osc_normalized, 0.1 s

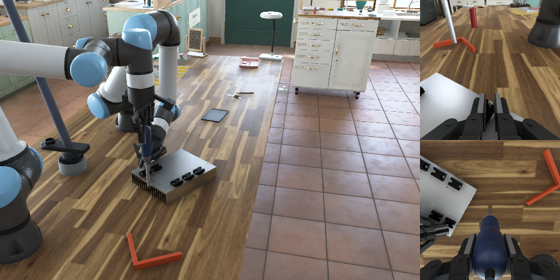R 386 -175 282, 0 -2 -100, 0 -100 2, 34. L 311 -25 88, 0 -93 -36, -100 0 -1, 10. Camera 802 -1122 781, -20 87 -46, 97 22 0

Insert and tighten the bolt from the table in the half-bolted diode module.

[-0.077, 0.129, -0.012, 0.000, 0.000, 0.000, 0.43, 0.011, 0.079, 0.070, 0.000, 0.000, 0.000, -0.04]
